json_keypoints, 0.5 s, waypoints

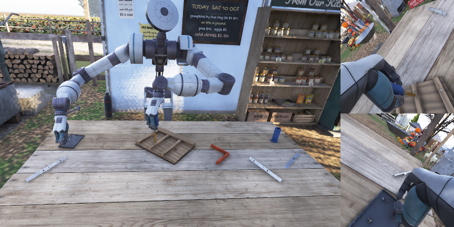R 630 -601 24, 10 6 -99, 99 2 10, 0, tips 24 45 133, 27 72 135, 8 55 93. L 662 -49 167, -3 18 -98, -91 41 10, 21, tips 20 -31 153, 33 -74 154, 9 -72 155. Base. Camera 1712 -74 750, -90 10 -43, 8 100 5
{"right": {"points": [617.5, -608.2, 143.2, 619.7, -601.3, 23.0, 639.6, -600.9, 25.1], "thumb": [24.0, 44.8, 133.4], "index": [26.9, 71.9, 135.4], "middle": [8.5, 54.6, 92.6]}, "left": {"points": [665.2, -70.6, 285.0, 642.9, -40.3, 169.2, 680.4, -57.1, 164.9], "thumb": [20.2, -31.0, 153.2], "index": [32.7, -73.8, 154.1], "middle": [8.6, -71.6, 154.6]}, "base": [0.0, 0.0, 0.000]}

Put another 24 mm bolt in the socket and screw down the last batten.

{"right": {"points": [615.2, -592.5, 134.9, 617.8, -585.5, 14.7, 637.7, -584.9, 16.8], "thumb": [23.9, 44.7, 133.4], "index": [26.6, 71.4, 135.5], "middle": [8.2, 53.8, 92.3]}, "left": {"points": [664.9, -70.7, 286.1, 649.4, -43.2, 169.5, 673.6, -54.2, 166.8], "thumb": [22.3, -59.2, 145.1], "index": [30.4, -58.9, 148.3], "middle": [7.8, -60.0, 149.5]}, "base": [0.6, -0.3, 0.000]}
